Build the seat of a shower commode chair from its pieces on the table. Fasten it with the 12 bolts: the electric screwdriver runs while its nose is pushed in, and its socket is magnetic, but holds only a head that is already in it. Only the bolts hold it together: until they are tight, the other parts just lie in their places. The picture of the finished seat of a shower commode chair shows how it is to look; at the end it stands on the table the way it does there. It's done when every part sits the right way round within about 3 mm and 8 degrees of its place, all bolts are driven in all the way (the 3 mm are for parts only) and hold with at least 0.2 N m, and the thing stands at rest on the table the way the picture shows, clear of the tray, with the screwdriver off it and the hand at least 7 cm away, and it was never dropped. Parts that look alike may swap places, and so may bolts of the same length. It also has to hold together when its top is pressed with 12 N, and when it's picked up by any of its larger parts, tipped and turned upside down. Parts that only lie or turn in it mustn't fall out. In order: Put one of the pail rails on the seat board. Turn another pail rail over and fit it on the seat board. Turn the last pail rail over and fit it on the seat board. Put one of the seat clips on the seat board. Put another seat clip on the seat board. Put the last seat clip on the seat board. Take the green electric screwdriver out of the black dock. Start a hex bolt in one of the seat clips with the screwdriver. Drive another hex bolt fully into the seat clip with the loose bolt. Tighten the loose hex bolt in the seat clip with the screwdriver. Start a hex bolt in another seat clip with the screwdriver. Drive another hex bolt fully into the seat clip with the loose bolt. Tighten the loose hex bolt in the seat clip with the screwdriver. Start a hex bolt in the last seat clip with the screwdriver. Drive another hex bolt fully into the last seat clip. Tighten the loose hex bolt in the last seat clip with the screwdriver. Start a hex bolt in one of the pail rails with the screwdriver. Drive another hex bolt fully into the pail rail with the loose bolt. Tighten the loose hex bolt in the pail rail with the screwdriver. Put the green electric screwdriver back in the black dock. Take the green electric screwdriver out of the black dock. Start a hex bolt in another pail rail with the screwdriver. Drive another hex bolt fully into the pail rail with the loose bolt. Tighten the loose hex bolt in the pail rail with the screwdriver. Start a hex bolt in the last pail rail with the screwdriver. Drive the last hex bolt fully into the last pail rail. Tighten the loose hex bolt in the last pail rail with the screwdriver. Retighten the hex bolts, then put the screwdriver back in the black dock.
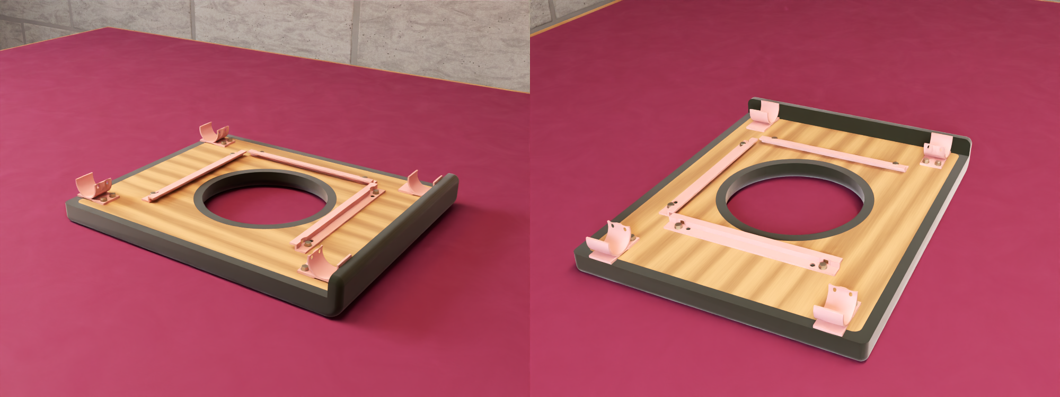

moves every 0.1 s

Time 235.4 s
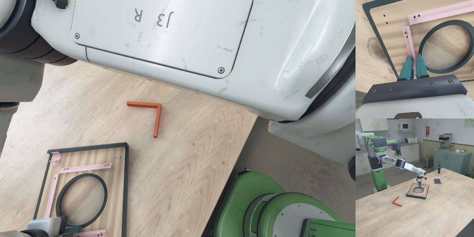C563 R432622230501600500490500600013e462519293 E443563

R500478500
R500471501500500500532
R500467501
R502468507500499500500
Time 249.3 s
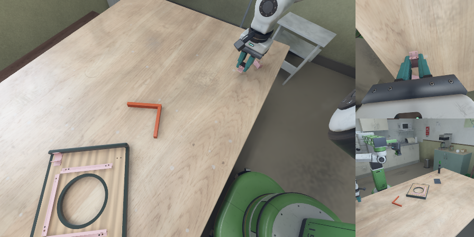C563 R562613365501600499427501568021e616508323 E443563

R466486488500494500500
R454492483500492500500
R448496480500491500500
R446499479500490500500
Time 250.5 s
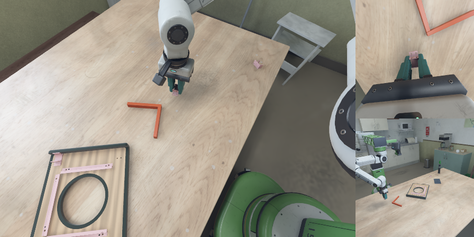C563 R496611334500600500405501531021e568510351 E443563

R452499462500490500500
R451499459500489500500
R453499456500489500500
R457499454500489500500
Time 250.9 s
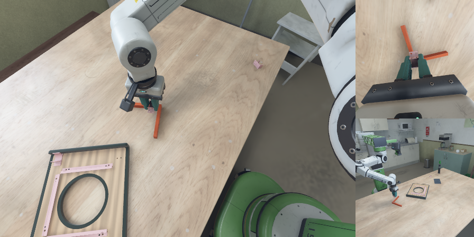C563 R475611316501600500401501515021e542514353 E443563

R462499453500489501500
R465500452499490501500
R467500452500490500500
R468499452500490500500
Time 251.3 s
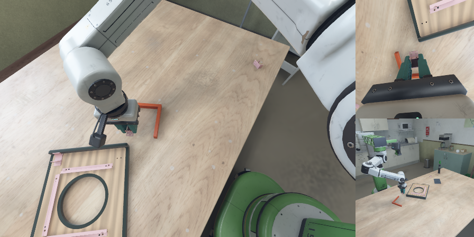C563 R460611296501600500400501500021e518517348 E443563

R471500456500491501500
R477504465500493501500
R484509476500495500500
R491514488
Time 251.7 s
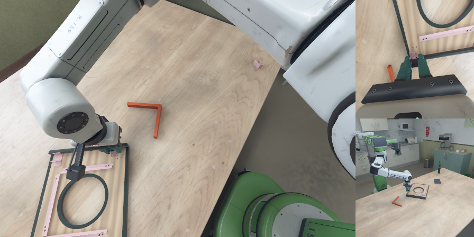C563 R451613283501600500400501491021e502521341 E443563

R497514496
R500508499
hold
hold
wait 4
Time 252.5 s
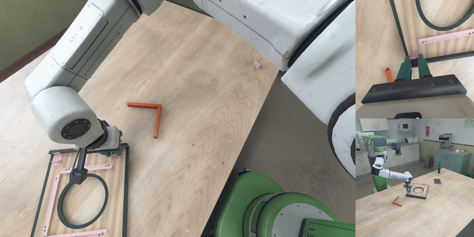C563 R451616283500600500400500491021e500524340 E443563

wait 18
R500502501
R500506501
R500508501
R500508500
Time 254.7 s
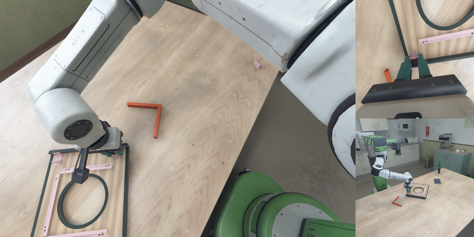C563 R451618283501600500400501491021e500525340 E443563

R500508500
R501509500
R501509500
R500508500
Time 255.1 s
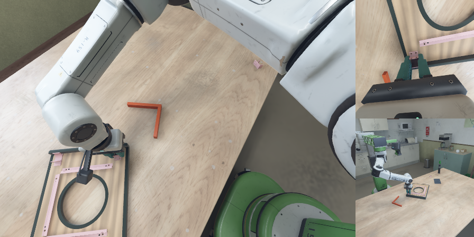C563 R451622283501600500400501491021e499527339 E443563

R500506501
R500503502
R500501502
R500501503
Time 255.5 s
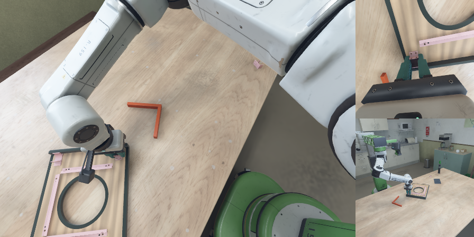C563 R451624283500600500400500491021e500528339 E443563

hold
R500500502
hold
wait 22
R500500500500500500514
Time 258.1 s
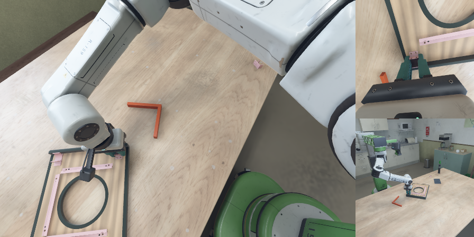C563 R451624284500600500400500491021e500529340 E443563

R500500500500500500507
hold
hold
hold
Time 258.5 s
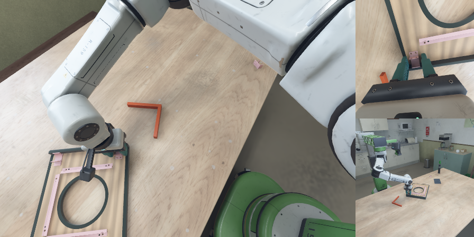C563 R451624284500600500400500491033e500529340 E443563

R500500500500500500495
hold
hold
hold
hold
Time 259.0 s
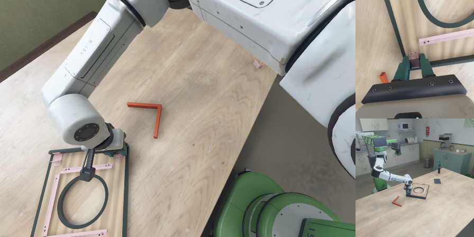C563 R451625284501600500400500491030e500529340 E443563

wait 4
R500500499500500500503
hold
hold
hold
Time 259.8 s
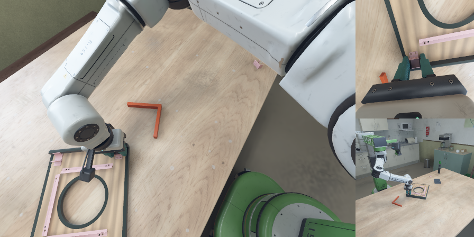C563 R451625284501600500400501491031e500529340 E443563

R500499500500500500503
R500499500500500500495
hold
hold
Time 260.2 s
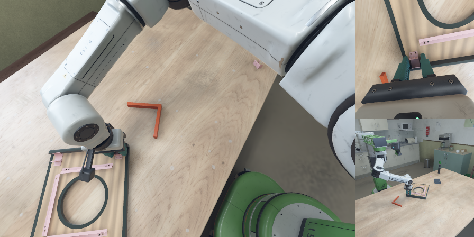C563 R451624284501600500400501491028e500529340 E443563

hold
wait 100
R500496500
R500492500
R500484500
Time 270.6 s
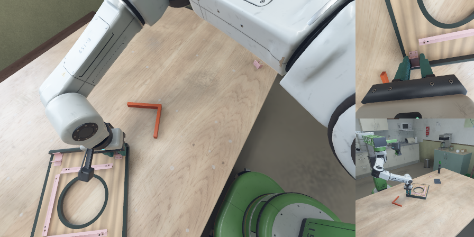C563 R451623284501600500400501491028e500528340 E443563

R500475500500500500517
R501469501500501500500e507483504
R501467503500502500500
R505469510500508500500
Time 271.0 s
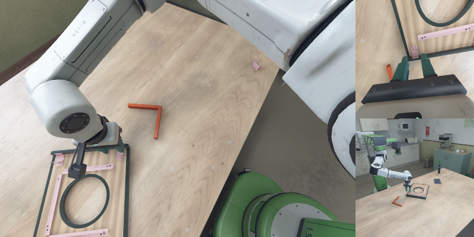C563 R452617285500600500400500490039e502526343 E443563

R511474519500516500500
R518481531500525500500
R523490539500532499500
R525496545500536499500
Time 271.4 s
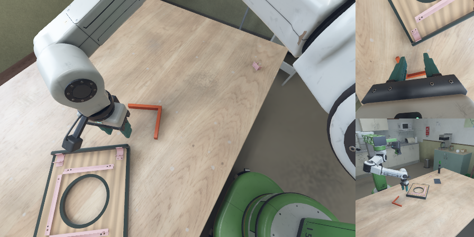C563 R458609297500600500403500524045e515520349 E443563

R526498547500537500500
R525499548500538500500
R525500548500538500500
R526501547500539500500
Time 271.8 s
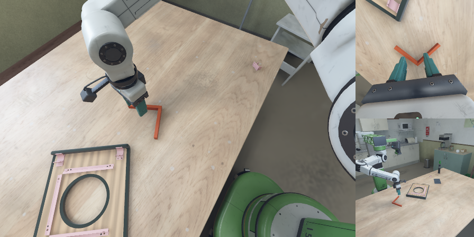C563 R469608318500600500431501572045e535518355 E443563

R529501547500540500500
R535502545500541499500
R541501542500542499500
R545500536500541500500
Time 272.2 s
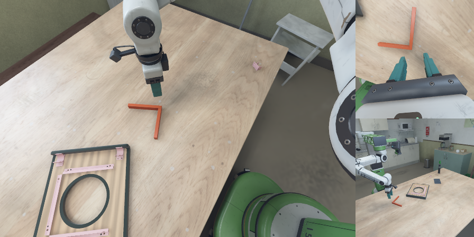C563 R483609337501600499484501599045e556517355 E443563

R546500532500539500500
R546500529500538500500
R546499528500538500500
R545499528500538500500
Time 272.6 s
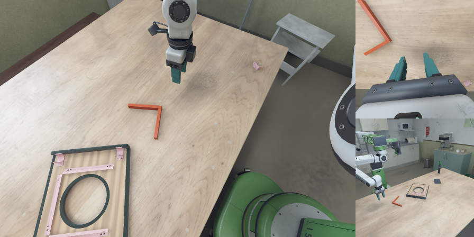C563 R503609350500600499541501591045e577514351 E443563

R544499528500538499500
R547499529500539499500
R552498531500541500500
R554499528500542500500
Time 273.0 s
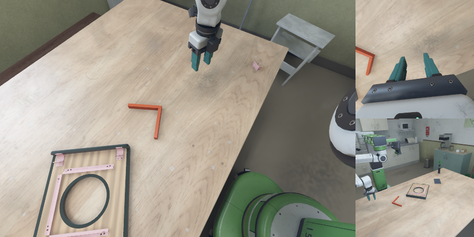C563 R523608363500600498585501553045e594512344 E443563

R554499524500542499500
R554500521500540499500
R554500520501538500500
R552500518501537500500
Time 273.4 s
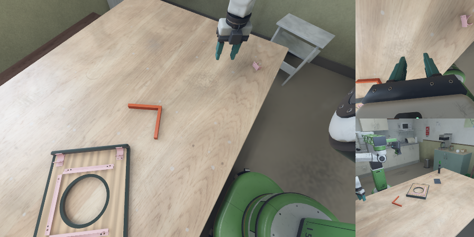C563 R546609373499600499600501496045e607511335 E443563

R551500517500537500500
R550500516500538500500
R550499516500538500500
R550499516500537499500
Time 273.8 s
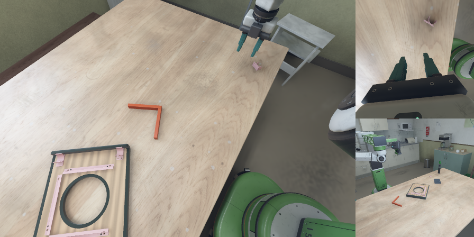C563 R567608380499600499582501443045e616510327 E443563

R550501516500537499500
R544503514500533500500
R537505512500528500500
R524513508500519500500
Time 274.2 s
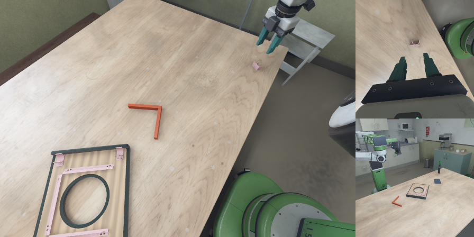C563 R586610386499600499546500411045e620512323 E443563

R514522504500511500500
R506523502
R502517501501501499500
R500509500
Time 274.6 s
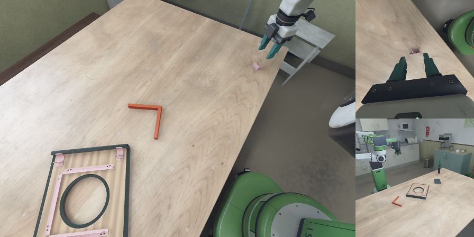C563 R590618388499600500536500407045e620518324 E443563

hold
hold
hold
hold
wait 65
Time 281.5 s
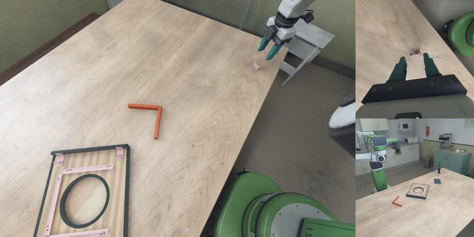C563 R590619388500600500537500407045e620518324 E443563

R500501500499500502495
R500503500498500506500
R501507499495500512500
R501510498492500519500
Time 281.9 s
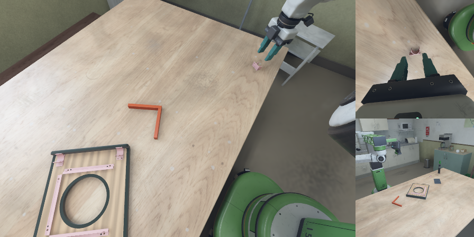C563 R590621387487599494537500407040e622523322 E443563

R501512499491500525500
R501514499490500528500
R502514498491500526500
R501513498493500520503
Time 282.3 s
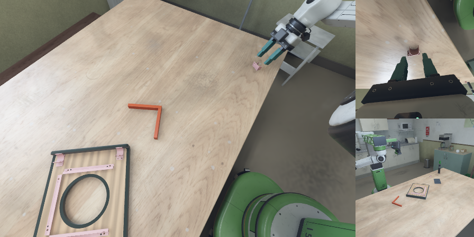C563 R591626387452586481537501407040e621543321 E443563

R501511499495500513500
R499511500497500506500
R500511500
R499511500500500500496
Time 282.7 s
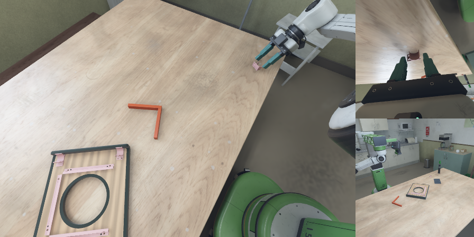C563 R591631387444580478537500407043e616552323 E443563

R500509501
R500507500
R500504500500500500505
R500501500500500500505
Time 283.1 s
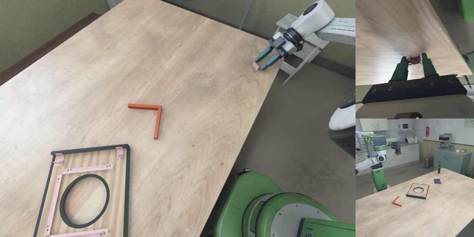C563 R590634387444580478537500407035e615554324 E443563

R500500500500500500505
R500500500500500500505
R500500500500500500505
R500499500500500500505
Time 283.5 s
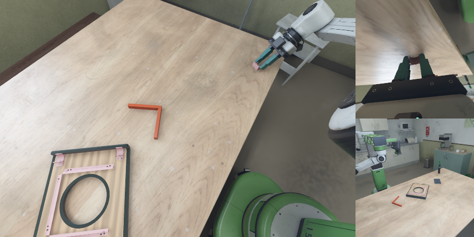C563 R590634387444580478537500407028e614554324 E443563

R500499500500500500505
hold
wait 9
R500497500
R500493500
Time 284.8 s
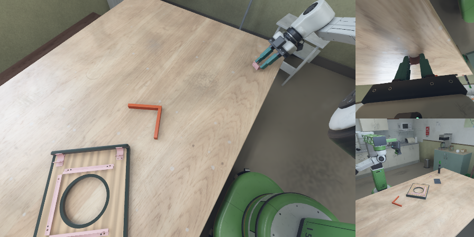C563 R590633387444580478537500407028e615554324 E443563

R500485500
R499477500
R498471499501499500500
R496469497502497500500
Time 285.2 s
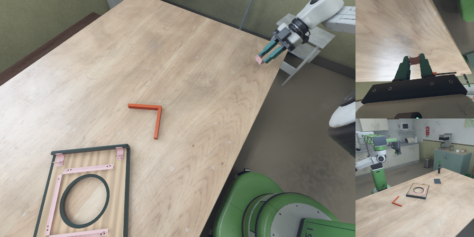C563 R590623387445581479538501407028e618548322 E443563

R487474494506491500500
R476482491511484499500
R465491488515477499500
R458496487517472499500
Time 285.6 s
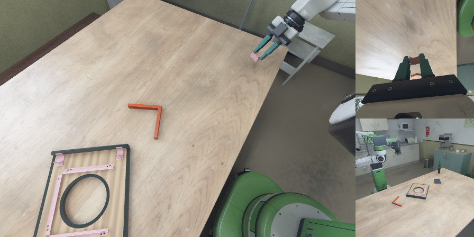C563 R578617383452585479561516422028e623540318 E443563

R453499486518469498500
R451499485518467498500
R451499483517466498500
R452499484515466498500
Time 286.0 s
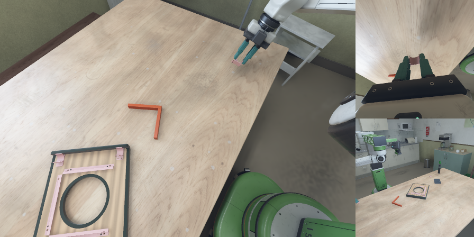C563 R558616376464592482590528466028e622536320 E443563

R452499484514466497500
R451499484513466497500
R451500484511465497500
R452501484510465497500
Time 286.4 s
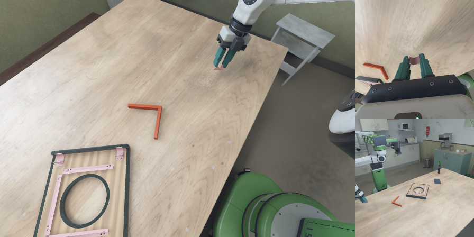C563 R537617369477596484595526520028e614532330 E443563

R452501483509465496500
R452499484508464496500
R452498484507463496500
R451499483506462496500
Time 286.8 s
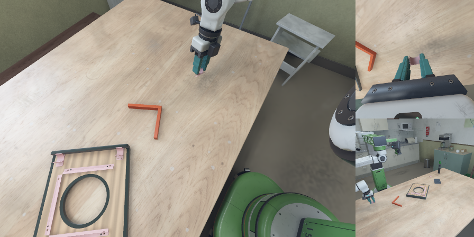C563 R517616362491599486571516568028e597529343 E443563

R451499478505461495500
R452499472504460494500
R456499466502460494500
R462499462500461494500
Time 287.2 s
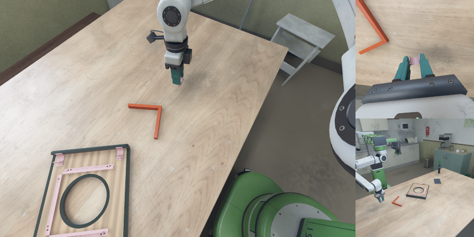C563 R497616349506599490521508597028e573526353 E443563

R466499462499462494500e445502510
R468500462498463494500
R469500461496464493500
R469498461495464493500
